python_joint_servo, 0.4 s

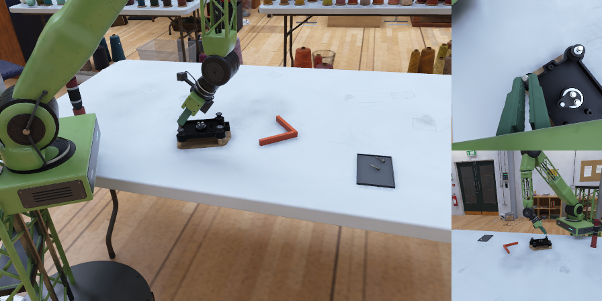R joints -9 40 142 -139 -36 -4, 435 153 85, -53 31 -79, 48 87 1, 8. Torso joints 616. Base. Camera 382 -969 653, 14 84 -52, 98 -21 -7
arm.servo_j([-0.154, 0.697, 2.479, -2.427, -0.636, -0.062])
arm.gripper.move(0.008)
torso.move(0.616)
base.move(0.000, 0.000, 0.000)

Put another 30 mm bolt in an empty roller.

arm.servo_j([-0.155, 0.706, 2.481, -2.417, -0.628, -0.073])
arm.gripper.move(0.000)
